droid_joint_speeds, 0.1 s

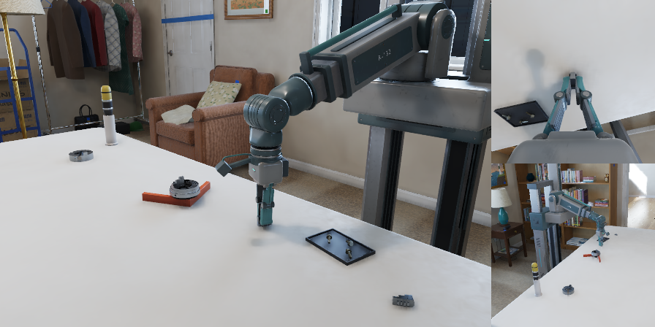R joints 8 71 22 22 0 -71 16, 520 -67 25, 0 0 -100, -41 -91 0, 7. Torso joints 688. Base. Camera 1106 475 405, -66 -68 -31, -72 70 0

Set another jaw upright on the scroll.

[0.07, 0.17, -0.006, -0.006, 0.00, -0.17, -0.25, 1.00, 0.000, 0.000, 0.000, 0.00]
